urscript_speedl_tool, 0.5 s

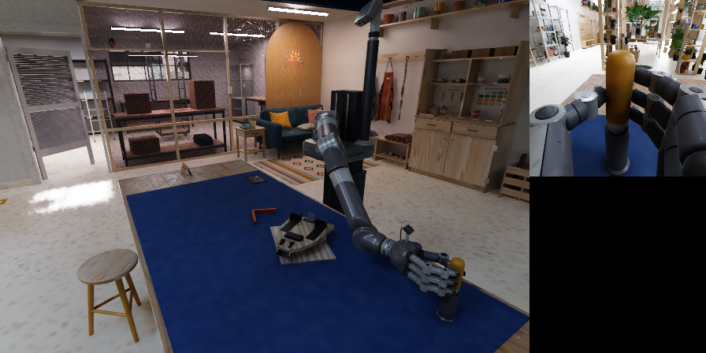R 520 546 681, 63 -2 -78, -78 5 -63, 29, tips 0 -26 174, 30 26 177, 0 26 177, -30 26 177. Base. Camera 690, -1 33 94, 100 2 0

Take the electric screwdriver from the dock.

speedl(in_tool([0.092, -0.010, -0.002, 0.00, 0.02, -0.10]), a=5)
rq_move(231)
set_thumb([0.000, 0.000, 0.000])
set_index([0.000, 0.000, 0.000])
set_middle([0.000, 0.000, 0.000])
set_ring([0.000, 0.000, 0.000])
set_base([0.000, 0.000, 0.000])
